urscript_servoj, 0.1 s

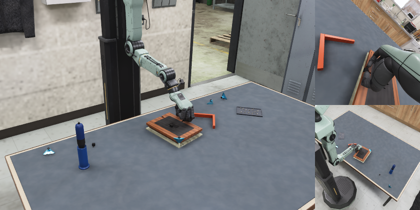R joints -1 -7 92 3 -47 -6, 523 33 39, 1 0 -100, 100 8 1, 10, tips 22 35 128, 24 75 130, 8 53 78, -13 50 69. Torso joints 794. Base. Camera 1615 -898 836, -74 51 -44, 56 83 1
servoj([-0.0119, -0.1277, 1.5984, 0.0543, -0.8233, -0.0973])
rq_move(234)
set_thumb([0.022, 0.035, 0.128])
set_index([0.024, 0.075, 0.130])
set_middle([0.008, 0.053, 0.078])
set_ring([-0.013, 0.050, 0.069])
set_torso([0.794])
set_base([0.000, 0.000, 0.0000])

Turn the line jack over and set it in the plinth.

servoj([-0.0025, -0.1333, 1.5906, 0.0818, -0.7939, -0.1265])
rq_move(239)
set_thumb([0.021, 0.037, 0.127])
set_index([0.024, 0.072, 0.129])
set_middle([0.008, 0.053, 0.077])
set_ring([-0.013, 0.051, 0.069])
